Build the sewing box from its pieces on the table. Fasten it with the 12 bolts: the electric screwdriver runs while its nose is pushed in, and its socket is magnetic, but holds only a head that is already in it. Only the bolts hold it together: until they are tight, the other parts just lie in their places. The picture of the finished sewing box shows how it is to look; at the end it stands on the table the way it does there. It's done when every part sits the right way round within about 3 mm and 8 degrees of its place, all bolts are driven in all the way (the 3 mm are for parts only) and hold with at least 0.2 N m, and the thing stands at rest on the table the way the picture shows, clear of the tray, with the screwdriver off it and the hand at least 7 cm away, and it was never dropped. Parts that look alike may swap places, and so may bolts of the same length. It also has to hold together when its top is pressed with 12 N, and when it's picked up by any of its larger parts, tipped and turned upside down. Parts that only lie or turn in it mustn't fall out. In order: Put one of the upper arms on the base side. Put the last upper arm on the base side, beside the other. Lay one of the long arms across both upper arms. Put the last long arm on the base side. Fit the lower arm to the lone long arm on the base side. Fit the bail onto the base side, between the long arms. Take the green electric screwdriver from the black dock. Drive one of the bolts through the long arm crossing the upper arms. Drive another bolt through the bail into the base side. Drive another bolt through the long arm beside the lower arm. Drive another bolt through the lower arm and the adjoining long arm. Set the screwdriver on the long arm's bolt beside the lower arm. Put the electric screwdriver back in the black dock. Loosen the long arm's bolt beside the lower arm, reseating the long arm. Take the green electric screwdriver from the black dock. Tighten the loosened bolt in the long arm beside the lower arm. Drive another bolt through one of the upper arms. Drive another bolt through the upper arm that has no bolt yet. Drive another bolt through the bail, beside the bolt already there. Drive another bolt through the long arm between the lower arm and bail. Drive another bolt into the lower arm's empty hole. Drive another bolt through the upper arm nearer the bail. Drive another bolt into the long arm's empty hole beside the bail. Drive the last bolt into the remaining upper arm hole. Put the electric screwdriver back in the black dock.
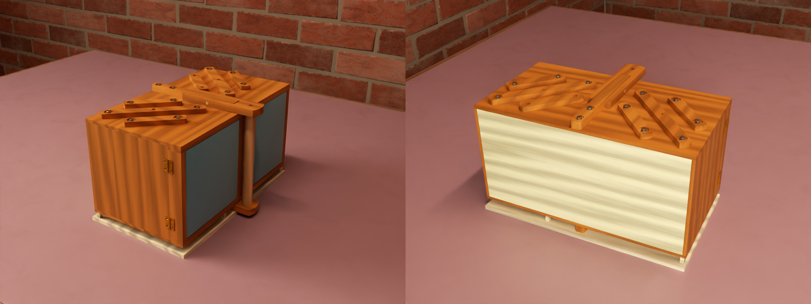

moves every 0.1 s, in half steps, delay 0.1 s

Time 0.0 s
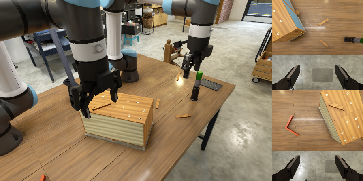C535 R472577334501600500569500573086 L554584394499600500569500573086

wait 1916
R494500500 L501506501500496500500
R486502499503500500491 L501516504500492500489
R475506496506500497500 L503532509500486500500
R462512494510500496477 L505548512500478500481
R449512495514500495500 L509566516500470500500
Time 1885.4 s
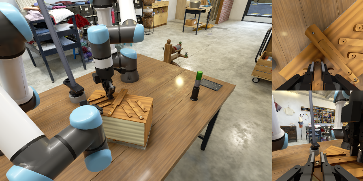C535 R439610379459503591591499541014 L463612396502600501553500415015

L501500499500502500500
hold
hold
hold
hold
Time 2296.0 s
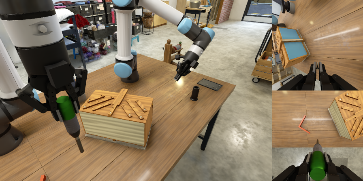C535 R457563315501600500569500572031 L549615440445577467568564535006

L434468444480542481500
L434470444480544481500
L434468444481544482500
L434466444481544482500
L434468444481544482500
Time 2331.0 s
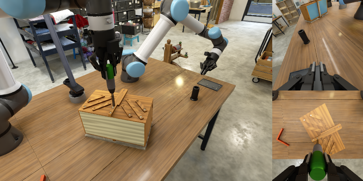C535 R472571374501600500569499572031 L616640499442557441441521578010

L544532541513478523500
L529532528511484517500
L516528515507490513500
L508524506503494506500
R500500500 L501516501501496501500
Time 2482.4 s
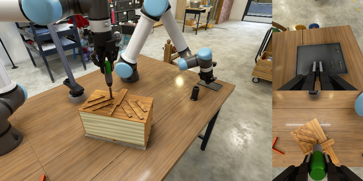C535 R465578397501600500569500572031 L622652486539587531562500421006

L503508500500516500500
L500510500
L499508499
L499506499
L500504500
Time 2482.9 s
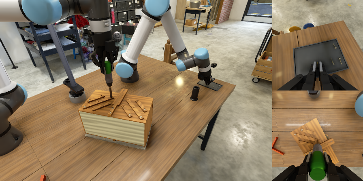C535 R465578397501600500569500572031 L622653486542587525551500414006

hold
hold
hold
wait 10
L500500500500502500515
L500500500500502500504
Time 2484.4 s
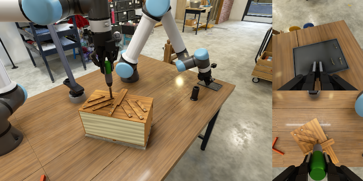C535 R465578397501600500569500572031 L622654486542587526552500414006

hold
hold
hold
L500498500
L500494500
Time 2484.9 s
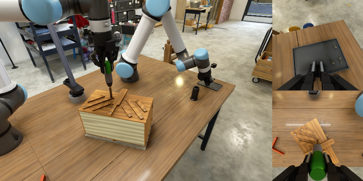C535 R465578397501600500569500572031 L622654486543587525551500414010

L500490500
L499486499500500497500
L496480498505500493500
L493478498509500489500
L492480494512502483500
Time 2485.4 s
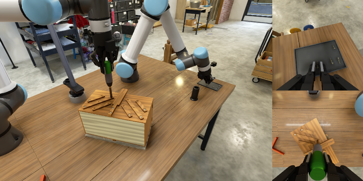C535 R465578397501600500569500572031 L621650486545585526551500414010

L489482491515502475500
L486486491520500468500
L485492492523498465500
L489502494520498468500
L493510495515498475500
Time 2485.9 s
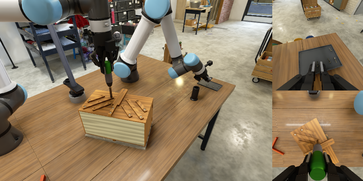C535 R465578397501600500569500572031 L617645484565565539550501414010

L497516497511500482500
L500518500508500488500
L503516503
L504512502502498496500
L503506500
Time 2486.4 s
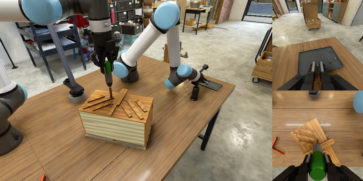C535 R465578397501600500569500572031 L617649484572554543551501414010

L500504500500500500500
hold
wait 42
L501500501
L504502502
L506506503
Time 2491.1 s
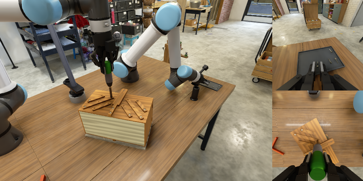C535 R465578397501600500569500572031 L618650484573553543551500414010

L510512505
L511514506500498500500
L510514507
L507512505
L504510502
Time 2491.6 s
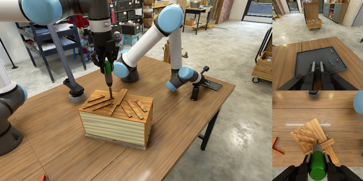C535 R465578397501600500569500572031 L620653485572554544552500415010

L501506501
L500504500
hold
L500502500
L500502500500500500495
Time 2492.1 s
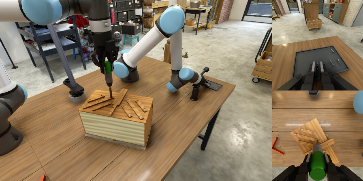C535 R465578397501600500569500572031 L620654485572553544552500415010

L500502500500500500495
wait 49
L500500500
L500496500
L497488500
R500506500 L493478498499498501500
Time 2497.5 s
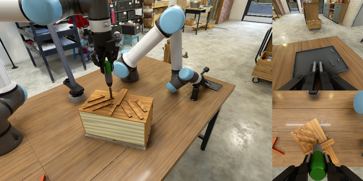C535 R465578397501600500569500572031 L620653485572553544552500414006

R500500500 L485470492496498504500
R500494500 L475462485493500507500
R500486500 L458458476488498511500
R500476500 L445458470485498514500
R500462494 L433460463481498515500
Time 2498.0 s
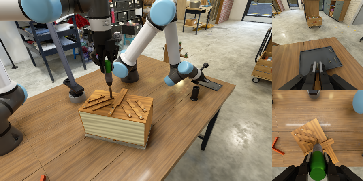C535 R465576397500600500569500572031 L613644481568560541553497415006

R501458486 L426466462480496516500
R501456475 L422466460481496518500
R503454462 L422466460481496520500
R505454446 L424466459479494519500
R507454431 L425464460481494518500
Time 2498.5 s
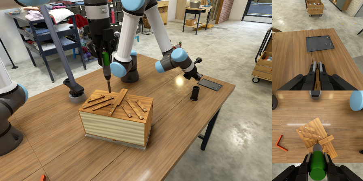C535 R466565391501600500569499572031 L594636472559574532556491418006

R507456422 L424464462481496518500
R507458420 L421466459481496518500
R509460418 L421464459484494518500
R510462423 L422464460485494516500
R508466432 L422462460484494515500
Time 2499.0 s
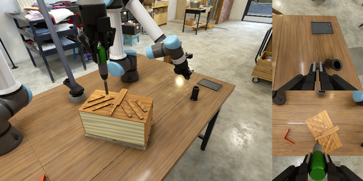C535 R467554370501600500569499572031 L573626461545586521562487423006

R506472445 L424460459482494516500
R503480462 L424462459485494516500
R501486475 L425464460485494516500
R501492486 L425464460485494516500
L424462459487494515500
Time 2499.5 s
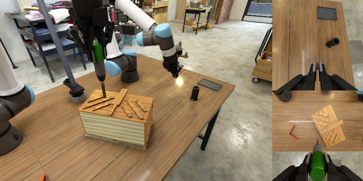C535 R469547357501600500569500572031 L551616450533594511568484428006

L422462457487494515500
L422464457487494515500
L424464459487494515500
L424464459487494515500
L424464459487494515500
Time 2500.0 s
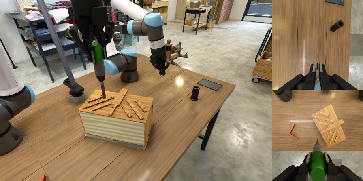C535 R469547356501600500569500572031 L529606440521598501574485435006

L425466460488494514500
L424468459488494514500
L421470456487494515500
L421478456488494517500
L421484456490496515500
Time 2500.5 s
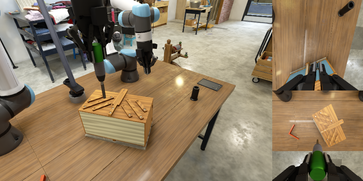C535 R469547356501600500569500572031 L508597429509599491580487441006

L418492456488496514500
L417498457487494515500
L418502456487494515500
L421506456487496515500
L418510456487496515500
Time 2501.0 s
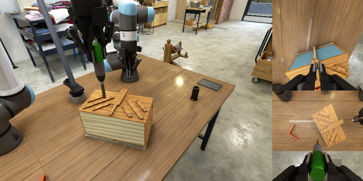C535 R469547356501600500569500572031 L485596418498598481584492447006

L418514456488496517500
L422520457488496517500
L427522459487496515500
L438524465490496512500
L452528471490498510500
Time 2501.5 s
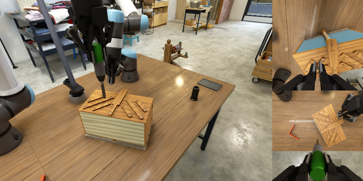C535 R469547356501600500569500572031 L463600407486595472587498451006

L470530479493498507500
L483528488496500504500
L492522494
L499516496
L501508499499500501500
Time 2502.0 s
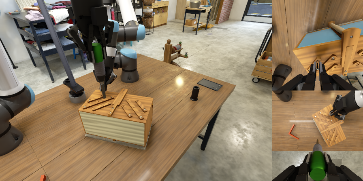C535 R469547356501600500569500572031 L455607403482593467588500452006

hold
hold
hold
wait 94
L500502500
hold
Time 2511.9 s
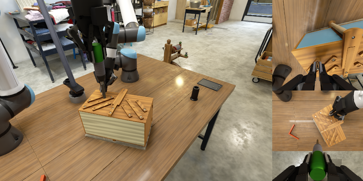C535 R469547356501600500569500572031 L455608403481592467588501452006

L500504500
L501504499
L500506497
hold
L499504501
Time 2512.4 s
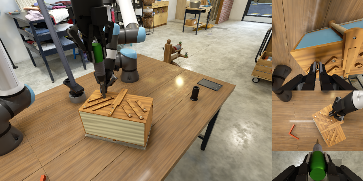C535 R469547356501600500569500572031 L455610402481592467588501452006

hold
L500502500
L500502500
L500502500
L500502500
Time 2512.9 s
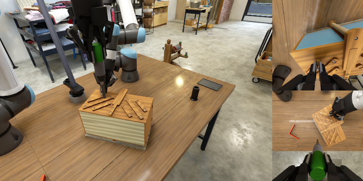C535 R469547356501600500569500572031 L455610403481592467588501452006

hold
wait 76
L500502500
hold
L500502500
L500502500500500500504
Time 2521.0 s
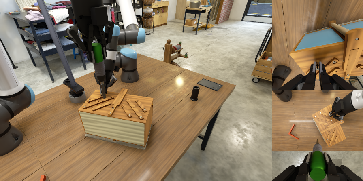C535 R469547356501600500569500572031 L455611403481592467588501452006

hold
hold
R498500504
R497504511
R492508524
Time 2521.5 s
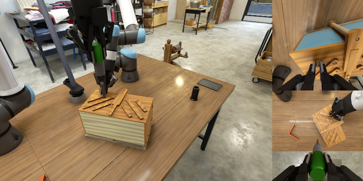C535 R468547357501600500569500572031 L455611403481592467588501452010

R489514535
R485520549 L500498500
R482528563 L501496501
R477530570 L501488501
R475530573 L503480503
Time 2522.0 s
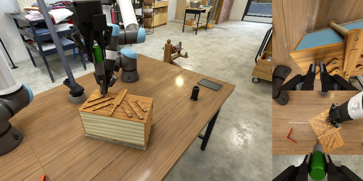C535 R464554372500600500569500572031 L455610403481592467588501452010

R475532570 L511474509501500499500
R476532571 L522472512
R477532570 L536476518504500496500
R478532567 L550480525507502496500
R481534556 L564486528509502495500
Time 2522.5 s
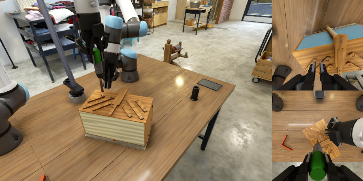C535 R458563389500600499569500572031 L462603406483593469588500452010

R487532542 L575492531510502493500
R492528527 L581498534512504492500
R494524517 L583500537512504492500
R497516508 L583502537512502492500
R500510503 L585502536512502492500
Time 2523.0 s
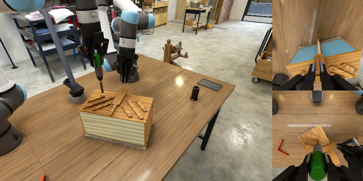C535 R455571398500600500569500572031 L483602415487596477586499449010

R501504499 L584502534512502492500
L585504536513504491500
L583506537513504491500
L583510537512502492500
L585514536512502492500
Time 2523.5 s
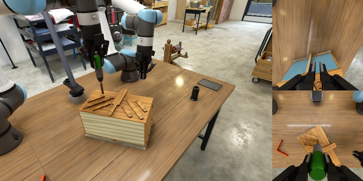C535 R455572398501600500569500572031 L508603426494599487584498446010

L584518534512502492500
L582522533510504490500
L578526534510504490500
L578530537513502491500
L578528537512502492500
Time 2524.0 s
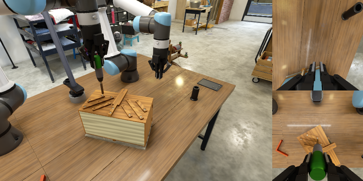C535 R455572398501600500569500572031 L528608434500600496583498444010

L579528536510502490500
L581528537510502490500
L581528537512504492500
L581528537512504492500
L581528534512502489500
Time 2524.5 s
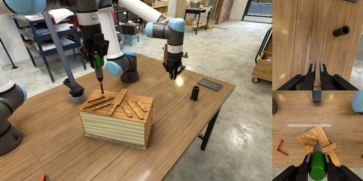C535 R455572398501600500569500572031 L550616444506600506581498441010

L579526533512502489500
L579526533510504490500
L579528536510504490500
L579528536510502490500
L581526537510502490500
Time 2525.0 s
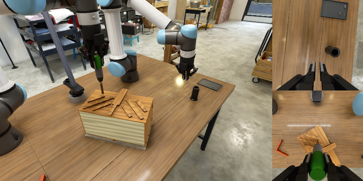C535 R455572398501600500569500572031 L571623454514598515579498439010

L581526537510504490500
L581526534510504490500
L584526534512502492500
L584526534512502492500
L582528533510504490500
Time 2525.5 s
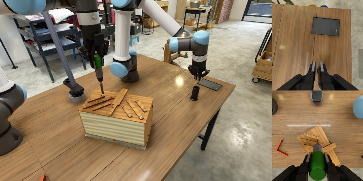C535 R455572398501600500569500572031 L596631464521595524577499436010

L579528533510504490500
L579528533510504490500
L581528534510502490500
L579528533510502490500
L574528533510504490500
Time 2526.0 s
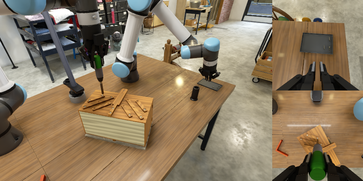C535 R455572398501600500569500572031 L616637473527591532576500434010

L560530526509504492500
L547534522507502493500
L532536514
L518534508502502496500
L507524502
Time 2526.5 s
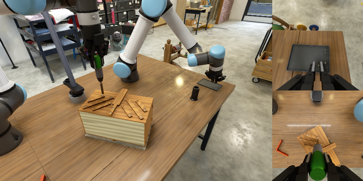C535 R455572398501600500569500572031 L629646478532588536574501433010

L503518500501500499500
L501508499
hold
hold
L500502500
hold
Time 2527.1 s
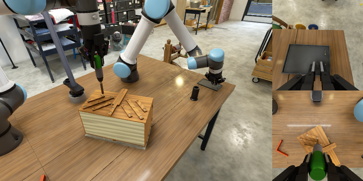C535 R455572398501600500569500572031 L629649478533587537574500433010

hold
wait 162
R497500503
R496504504
R494508505
R493510507
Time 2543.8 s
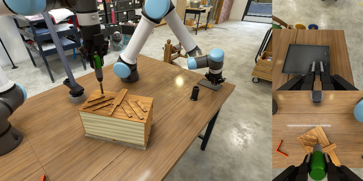C535 R455573399501600500569500572031 L629649479533587537574500433010

R496508504
R499506501
R500504500
R500502500
R500502500
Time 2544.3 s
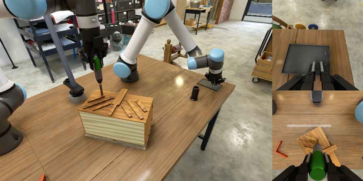C535 R454575400501600500569500572031 L629649479533587537574500433010

hold
R499500501
hold
hold
hold
